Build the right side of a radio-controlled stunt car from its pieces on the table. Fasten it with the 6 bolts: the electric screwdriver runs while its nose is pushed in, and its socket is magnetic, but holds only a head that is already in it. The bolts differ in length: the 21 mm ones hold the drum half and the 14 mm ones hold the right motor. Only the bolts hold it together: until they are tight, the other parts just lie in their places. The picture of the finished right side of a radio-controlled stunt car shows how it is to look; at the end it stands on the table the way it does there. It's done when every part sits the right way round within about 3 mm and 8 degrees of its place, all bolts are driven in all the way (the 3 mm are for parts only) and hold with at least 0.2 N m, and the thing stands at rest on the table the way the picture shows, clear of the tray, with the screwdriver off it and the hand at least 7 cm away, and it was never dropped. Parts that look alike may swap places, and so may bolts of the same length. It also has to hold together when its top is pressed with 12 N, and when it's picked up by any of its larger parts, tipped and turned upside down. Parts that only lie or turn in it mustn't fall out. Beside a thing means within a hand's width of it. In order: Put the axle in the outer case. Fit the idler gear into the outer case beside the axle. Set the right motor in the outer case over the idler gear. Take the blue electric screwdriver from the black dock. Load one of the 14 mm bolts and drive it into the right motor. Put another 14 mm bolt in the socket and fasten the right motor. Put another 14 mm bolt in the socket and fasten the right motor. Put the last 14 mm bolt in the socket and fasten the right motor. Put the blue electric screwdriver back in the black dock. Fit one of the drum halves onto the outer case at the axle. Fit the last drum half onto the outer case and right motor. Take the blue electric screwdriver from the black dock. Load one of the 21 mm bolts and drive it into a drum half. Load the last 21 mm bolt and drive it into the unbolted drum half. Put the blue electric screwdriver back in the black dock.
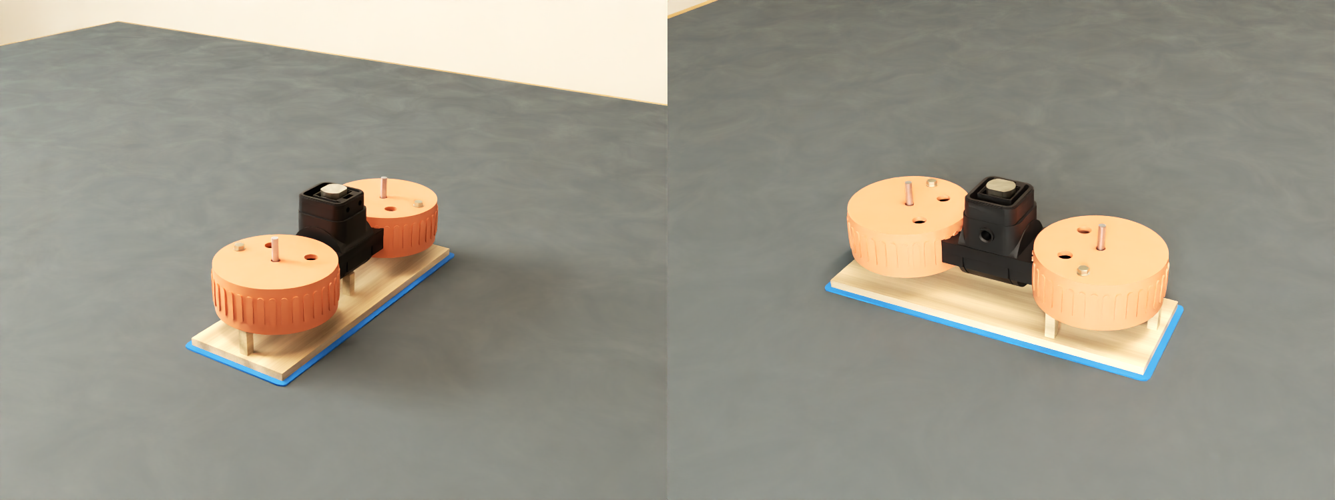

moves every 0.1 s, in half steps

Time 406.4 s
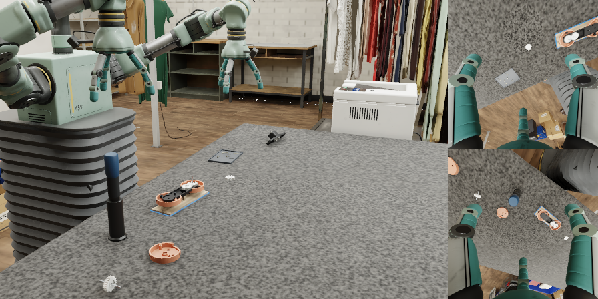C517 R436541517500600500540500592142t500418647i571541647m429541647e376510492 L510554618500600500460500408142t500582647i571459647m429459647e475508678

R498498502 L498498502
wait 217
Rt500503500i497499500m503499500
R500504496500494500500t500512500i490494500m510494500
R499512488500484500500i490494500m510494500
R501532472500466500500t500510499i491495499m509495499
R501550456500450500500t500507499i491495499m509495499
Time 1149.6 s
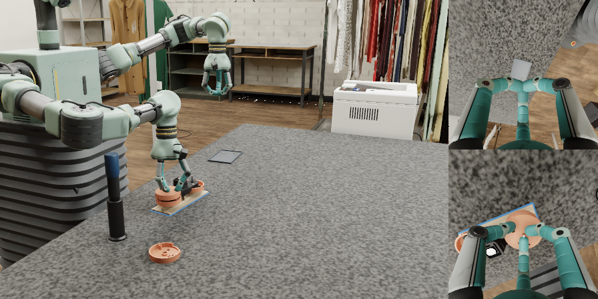C517 R460618551502599487401501488019t500477645i510506640m486509643e417559502 L494567643500600500409500458000t500505631i505497632m495497631e458512704

R494504497
hold
R494502497500500500500
R494500497
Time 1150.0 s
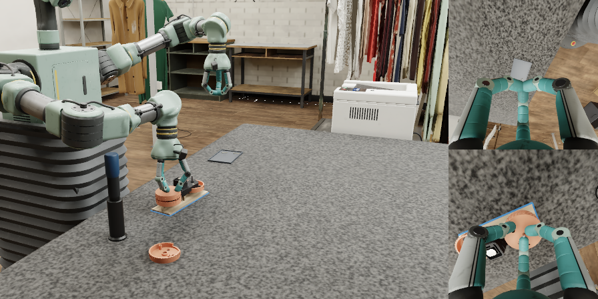C517 R460618551502599487401500489019t500477645i510506640m486509643e417559502 L494567643500600500409500458000t500505631i505497632m495497631e458512704

hold
hold
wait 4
Re517392506
hold
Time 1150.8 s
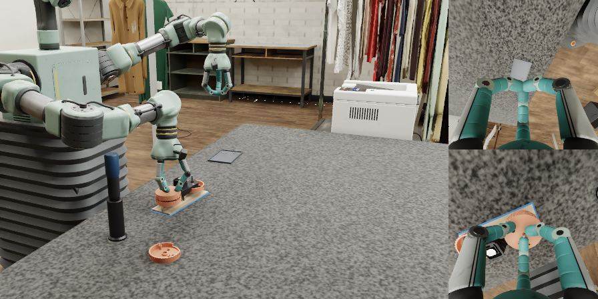C517 R460618551502599487401501489018t500477645i510506640m486509643e417557502 L494567643500600500409500458000t500505631i505497632m495497631e458512704

hold
R492500497
hold
R494500497500500502500
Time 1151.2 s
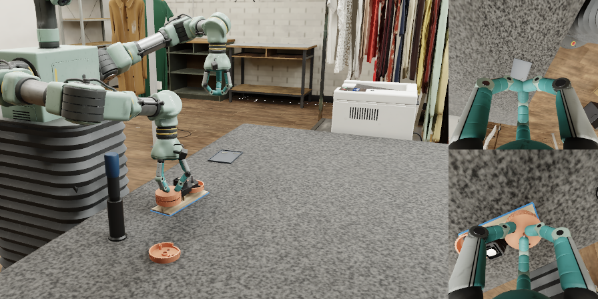C517 R460618551502599487401501489018t500478644i510506640m487509643e419545502 L494567644500600500409500458000t500505631i505497631m495497631e458512705

hold
hold
hold
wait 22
R494498497498500502500
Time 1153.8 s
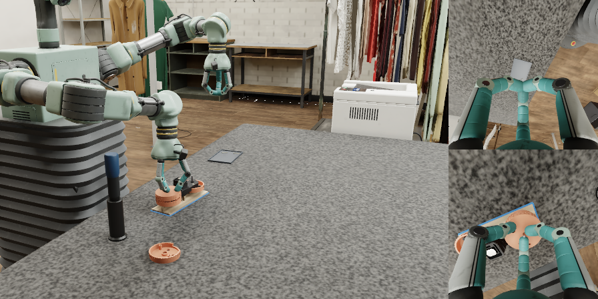C517 R460618551502599487401500489018t500478644i510506640m487509643e419545502 L494567643500600500409500458000t500505631i505497631m495497631e458512705

R494498499497500506500
R496498498493500509500
R496498500491500511500
R496500500493498509500
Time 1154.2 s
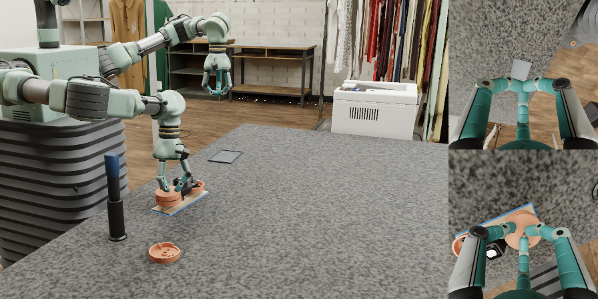C517 R461618551498599484401496489018t500478644i510506640m487509643e420544505 L494567643500600500409500458000t500505631i505497631m495497631e458512705

R496500498495494507500
hold
R494500499498502502500
R494500499500508502500
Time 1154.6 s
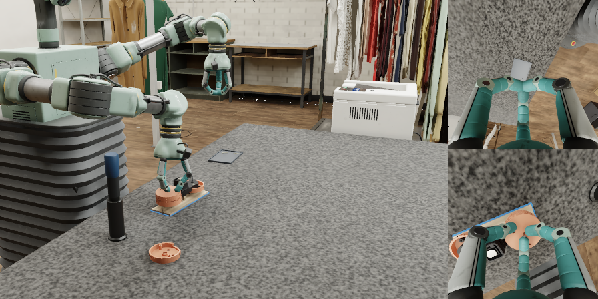C517 R461618551496598482401494487017t500478644i510506640m487509643e422543506 L494567643500600500409500458000t500505631i505497631m495497631e458512705

R494502497500510502500
R494500497500504502500
R494500497500492500500
R494500497500492500500
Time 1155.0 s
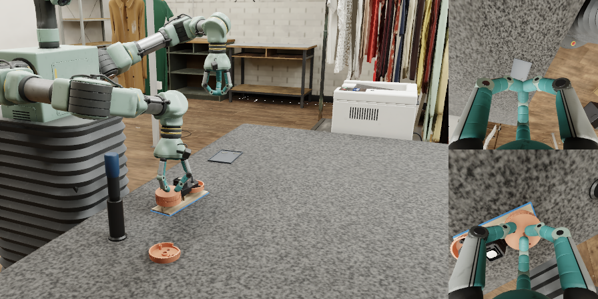C517 R461618551496598482401494489017t500478644i510506640m487509643e422544506 L494567643500600500409500458000t500505631i505497631m495497631e458512705

R494500497500502500500
hold
R496502498
R494502499500498502500
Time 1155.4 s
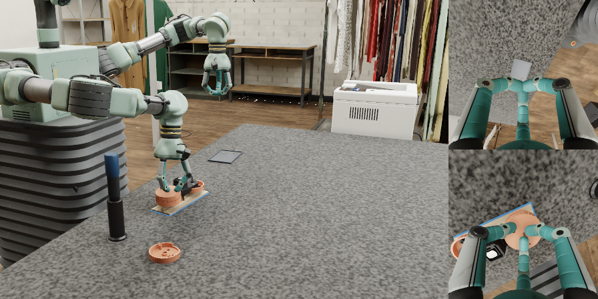C517 R461618551496598483401494490017t500478644i510506640m487509643e422544506 L494567643500600500409500458000t500505631i505497631m495497631e458512705

R494500499500492502500
R494502499
R494502499498496500500
R494504497498500500500
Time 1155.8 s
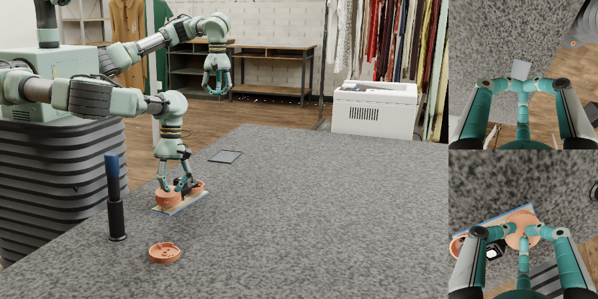C517 R461619551496598482401494487017t500479644i510506640m487509643e422543506 L494567643500600500409500458000t500505631i505497631m495497631e458512704

hold
R494504497500504502500
R494504497500506502500
hold
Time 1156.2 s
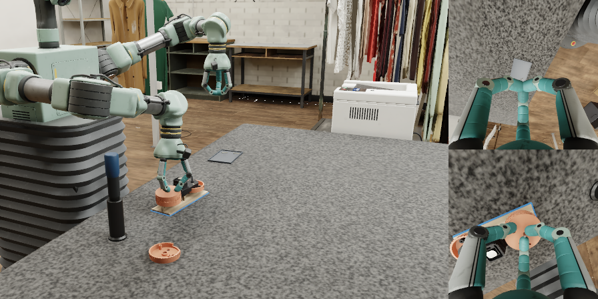C517 R461619551496598482401494489017t500479644i510506640m487510642e422544506 L494567643500600500409500458000t500505631i505497631m495497631e458512705

hold
R494506497
R494506497500498502500
R494504497
R494502497
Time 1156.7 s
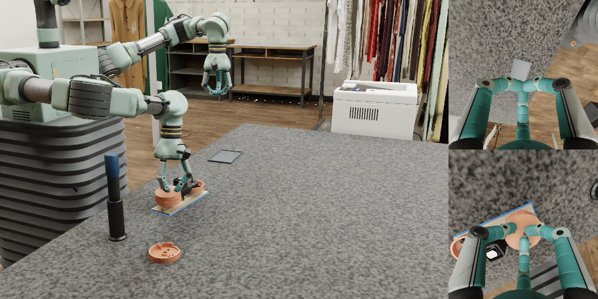C517 R461619551496598483401494489017t500479644i510506640m487510642e422544506 L494567643500600500409500458000t500505631i505497631m495497631e458512704

hold
hold
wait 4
Re507466511
Le504502496
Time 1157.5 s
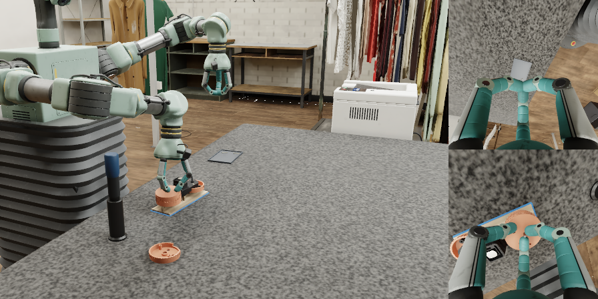C517 R461619551496598483401494488017t500479644i510506640m487510642e422543507 L494567643500600500409500458000t500505631i505497631m495497631e458512705

hold
R494502497500502500500
hold
hold
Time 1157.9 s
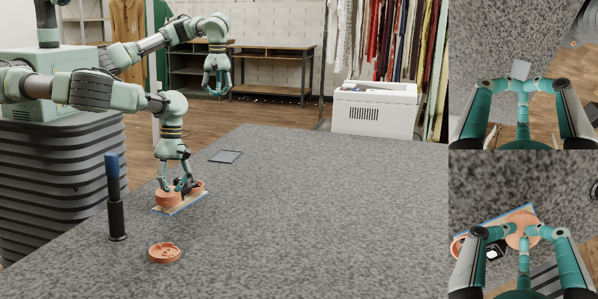C517 R461619551496598483401494489017t500479644i510506640m487510642e422540507 L494567644500600500409500458000t500505631i505497631m495497631e459512705

hold
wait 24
R494502497498500502500
R494500499496500502500
R494500499493500505500
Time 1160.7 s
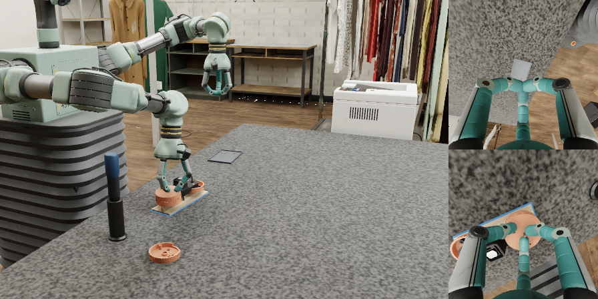C517 R461619551496598482401494489017t500479644i510506640m487510642e422539508 L494567643500600500409500458000t500505631i505497631m495497631e458512705

R494498499489500505500
R496498500487500506500
R496500500487500506500
R496500500487500506500
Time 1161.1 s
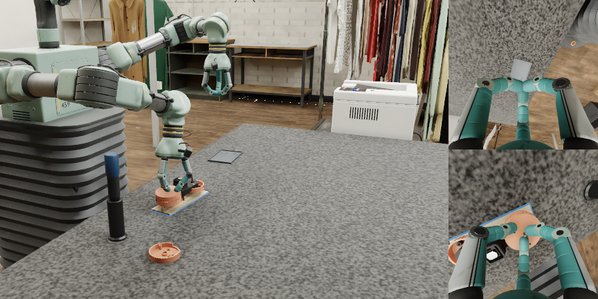C517 R461618551493597476401491489016t500480643i510506640m487509643e425538511 L494567643500600500409500458000t500505631i505497631m495497631e458512705

R496500500491498505500
R496498498494494503500t500507498i497499500m506495497
R496500498498498502500t500508498i497498499m507495497
R496500498498504500500
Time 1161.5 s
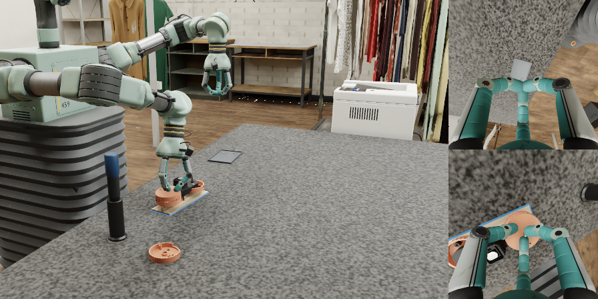C517 R461618551492596472401489488013t500482643i508505640m487509643e426537514 L494567643500600500409500458000t500505631i505497631m495497631e458512705

R494500497500508500500
R494500497500508500500
R494500497500500502500i499500500
R494500497500492502500
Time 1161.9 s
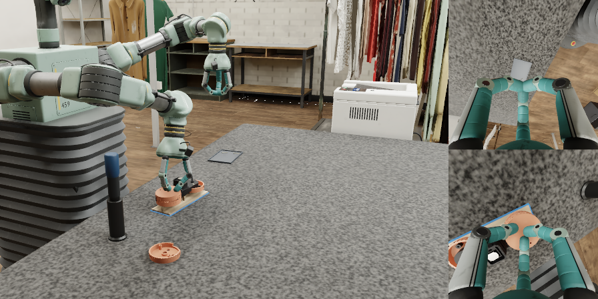C517 R461618551492596472401489491013t500482644i508504640m487510643e426537514 L494567643500600500409500458000t500505631i505497631m495497631e458512705

R494500497500496502500
R494502497500504500500
hold
R494500497500504500500
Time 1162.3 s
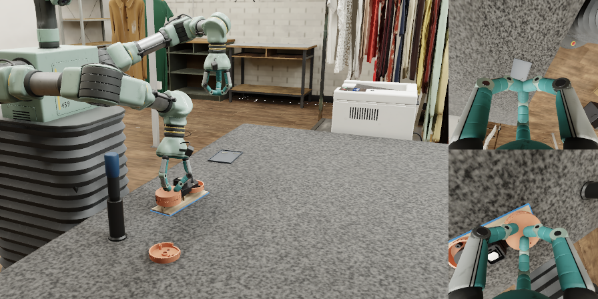C517 R461618551492596473401489491012t500482644i508504640m488510643e426537514 L494567643500600500409500458000t500505631i505497631m495497631e458512705

R494500497500496500500
R494500497500492502500
R494502497
R494504497500498502500
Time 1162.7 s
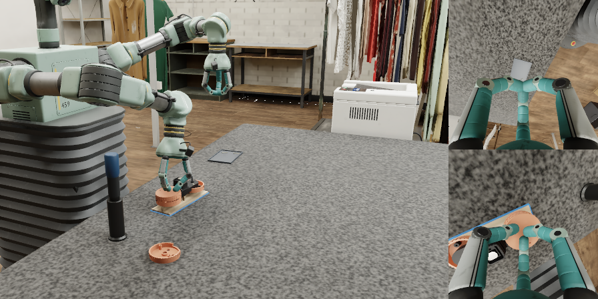C517 R461618551492596472401488488011t500484643i508504640m487509643e426537514 L494567643500600500409500458000t500505631i505497631m495497631e459512704

R496504496500502500500
hold
R496504496500504500500
R496504496500506500500
